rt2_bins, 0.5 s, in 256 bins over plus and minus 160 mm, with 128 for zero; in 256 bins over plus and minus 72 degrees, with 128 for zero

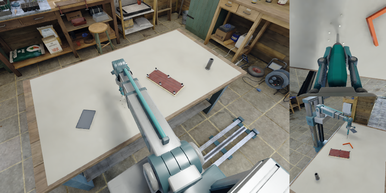R 624 -88 141, -2 -1 -100, 25 -97 0, 28. Base. Camera 18 130 902, 51 -33 -79, -54 -84 0

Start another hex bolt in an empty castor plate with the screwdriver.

0 128 128 128 128 128 128 255 128 128 128
